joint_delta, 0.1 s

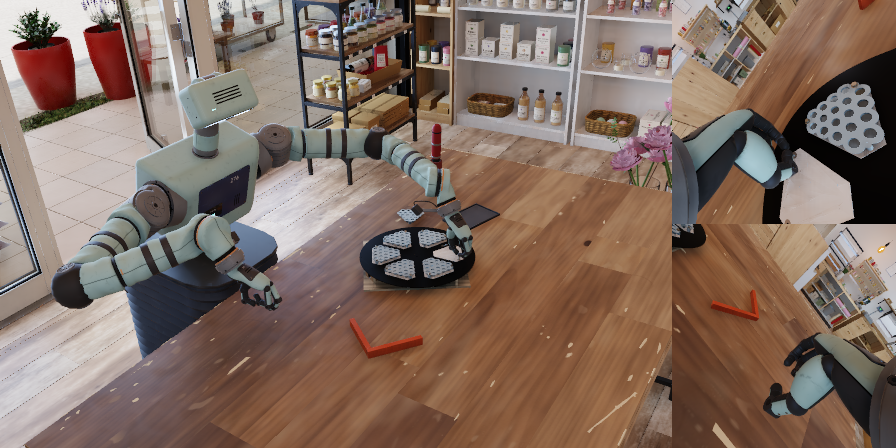R joints 56 85 -23 130 97 -91 77, 504 -260 147, 0 0 -100, 98 18 0, 18, tips 14 18 91, 14 60 92, 5 36 62. L joints 78 66 -59 79 92 -61 33, 687 296 40, -2 1 -100, -96 27 3, 0, tips 14 -31 91, 16 -45 92, 5 -37 55. Torso joints 125. Base. Camera 1402 -1101 1007, -55 68 -48, 80 59 -7

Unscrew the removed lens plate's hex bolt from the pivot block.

R500501500501500500501501t500500500i500500500m500500500 L515505472542406457731501t501496498i501505497m500500499 B500500500
